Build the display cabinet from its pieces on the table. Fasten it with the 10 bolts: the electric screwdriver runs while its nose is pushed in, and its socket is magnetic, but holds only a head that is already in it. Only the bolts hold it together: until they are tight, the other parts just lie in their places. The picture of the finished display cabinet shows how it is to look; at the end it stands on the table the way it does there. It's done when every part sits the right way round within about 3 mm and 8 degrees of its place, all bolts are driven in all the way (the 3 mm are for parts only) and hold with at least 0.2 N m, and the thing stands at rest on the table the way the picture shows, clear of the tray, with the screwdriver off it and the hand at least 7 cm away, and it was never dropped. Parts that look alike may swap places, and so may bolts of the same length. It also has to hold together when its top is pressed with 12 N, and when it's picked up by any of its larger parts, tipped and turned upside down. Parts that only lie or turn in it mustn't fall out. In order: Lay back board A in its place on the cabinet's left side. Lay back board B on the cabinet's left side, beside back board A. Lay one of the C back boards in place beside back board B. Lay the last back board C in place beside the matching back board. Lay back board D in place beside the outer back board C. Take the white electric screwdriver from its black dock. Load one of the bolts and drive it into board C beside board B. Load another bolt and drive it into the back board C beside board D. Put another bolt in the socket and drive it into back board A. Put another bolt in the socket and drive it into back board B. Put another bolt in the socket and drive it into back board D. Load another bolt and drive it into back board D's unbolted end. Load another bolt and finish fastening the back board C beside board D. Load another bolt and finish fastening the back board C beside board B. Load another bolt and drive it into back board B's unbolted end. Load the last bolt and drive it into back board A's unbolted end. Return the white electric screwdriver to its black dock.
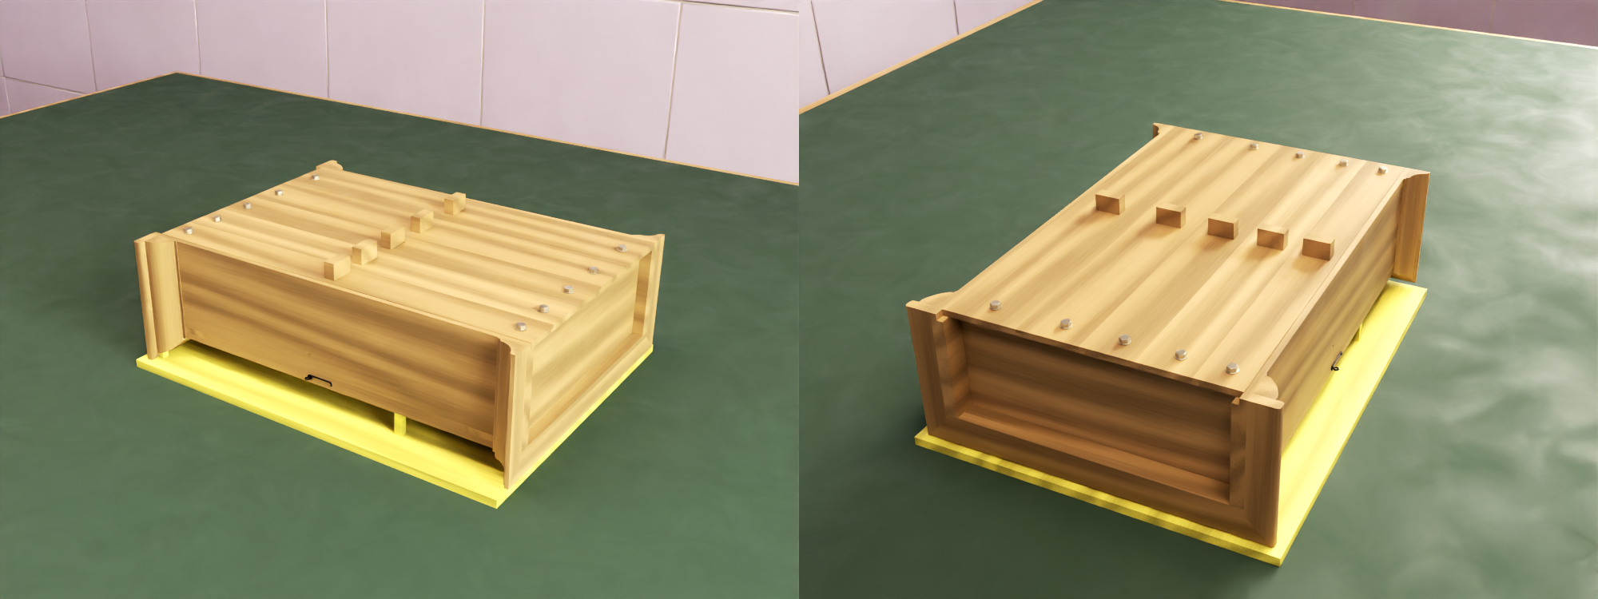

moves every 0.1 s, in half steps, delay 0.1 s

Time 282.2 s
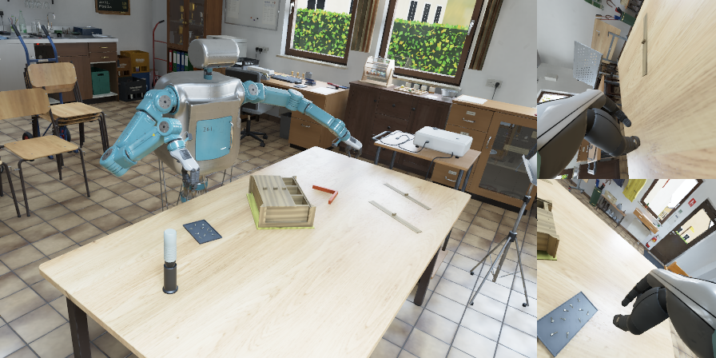C524 R439659580503600500566498425010t515529624i515564625m506544574e366653612 L640684763517587546403505525011t515472624i515435625m506457574e550618781

B499539440
B499533449
B499526460
B499519471
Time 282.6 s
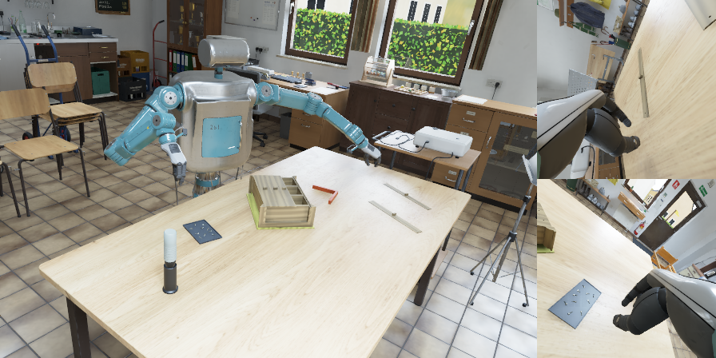C524 R429659590503600500553498415010t515529624i515564625m506544574e362653634 L656684738524587543408505540011t515472624i515435625m506457574e570618771

B499511482
B499504492
B497504492
B492509481
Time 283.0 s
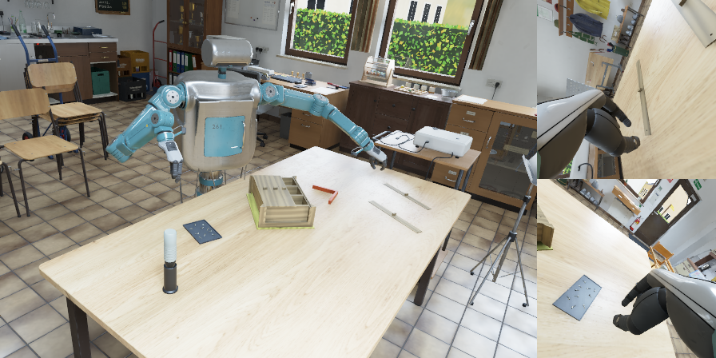C524 R425659593503600500550499413010t515529624i515564625m506544574e361653640 L659684731526587542410505544011t515472624i515435625m506457574e575618768

B486517467
B481523456
B477528446
B475532438
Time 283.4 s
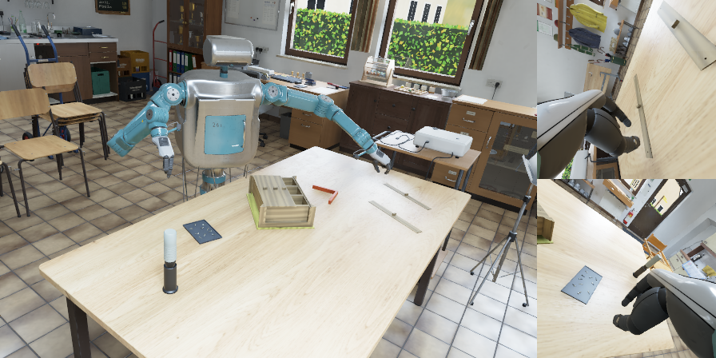C524 R413659608503600500538499408010t515529624i515564625m506544574e354653663 L662684715531587538417505555011t515472624i515435625m506457574e583618762

B473535432
B471537429
B470538427
B471538427
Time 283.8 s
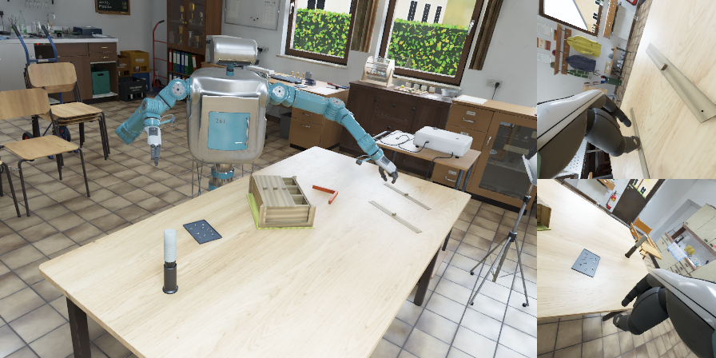C524 R396659637503600499517498401010t515529624i515564625m506544574e351653703 L663684686539587531431505572011t515472624i515435625m506457574e596618750

B472536429
B474534435
B477530442
B480525450
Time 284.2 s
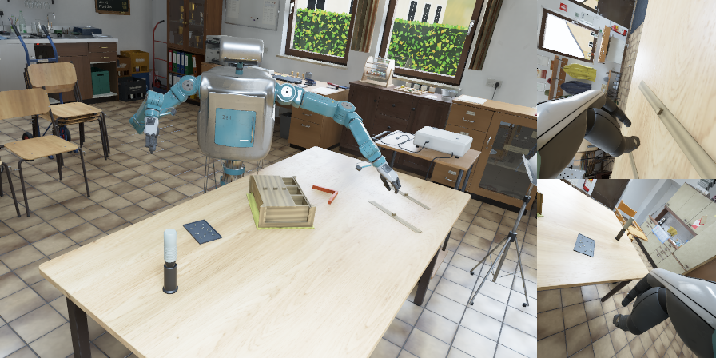C524 R386659666502600498496498400010t515529624i515564625m506544574e356653740 L658684660544587522447505585011t515472624i515435625m506457574e606618736

B484520460
B488514472
B493508484
hold
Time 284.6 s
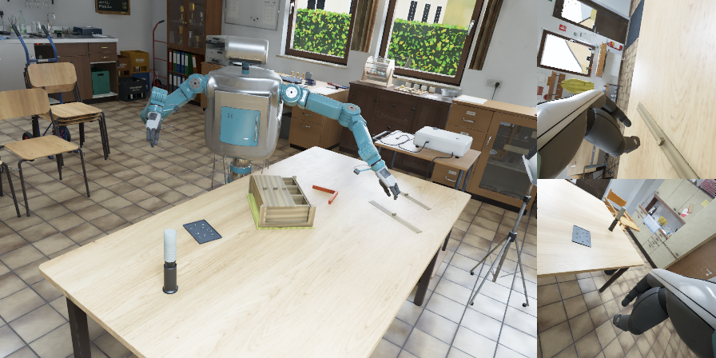C524 R384659680502600498487498401010t515529624i515564625m506544574e361653757 L654684648546587518455505589011t515472624i515435625m506457574e609618729

hold
hold
hold
hold
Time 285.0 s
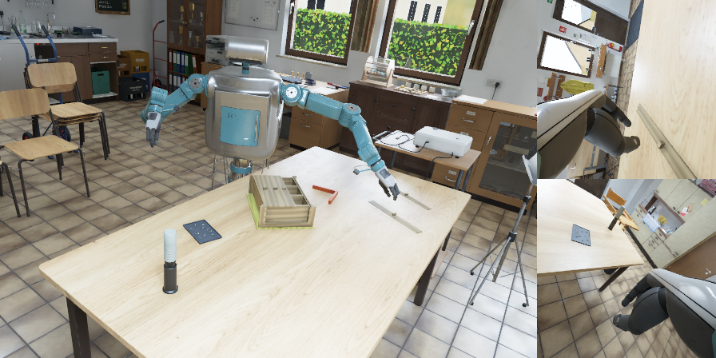C524 R384659680502600498487499401010t515529624i515564625m506544574e361653756 L654684648546587518455506589011t515472624i515435625m506457574e609618729

hold
R500500500
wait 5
L500502500
L503518505
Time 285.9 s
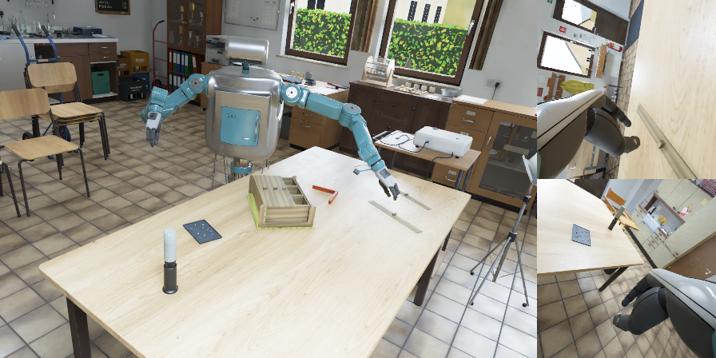C524 R384659680502600498487499401010t515529624i515564625m506544574e361653756 L654684648546587518455506589011t515472624i515435625m506457574e609618729

L504540512500498500500
L505558518
L505568525500496500500
L505560523
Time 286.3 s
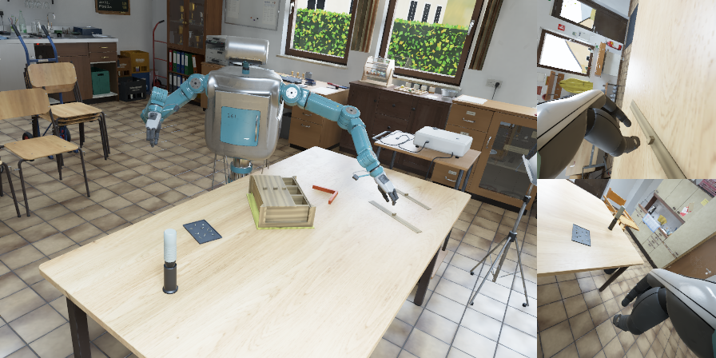C524 R384659680502600498487499401010t515529624i515564625m506544574e361653756 L655695652546587518454505588011t515472624i515435625m506457574e608622728

L503544518500498500500
L501522511
hold
hold
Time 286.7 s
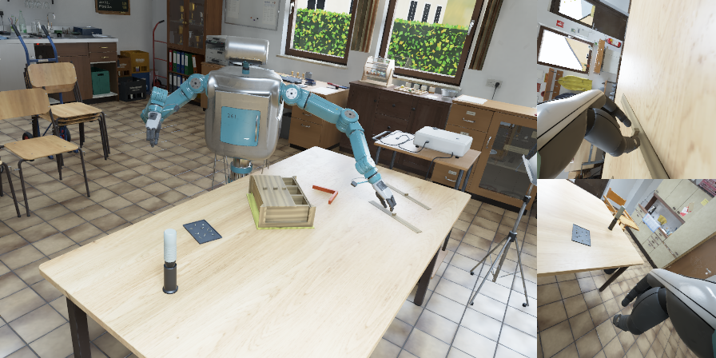C524 R384659680502600498487499401010t515529624i515564625m506544574e361653756 L655701655545587519453505588011t515472624i515435625m506457574e607625729

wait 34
L504502499
L509502499
L511502499
L511502499
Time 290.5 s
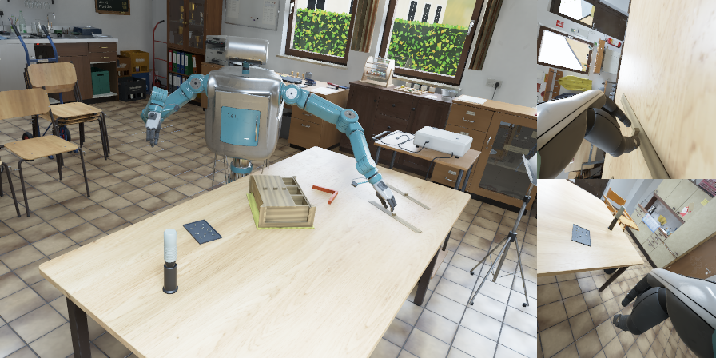C524 R384659680502600498487499401010t515529624i515564625m506544574e361653756 L656701654545587519453505588011t515472624i515435625m506457574e607625728

L511502497
L511502497
L511504499
L511504499
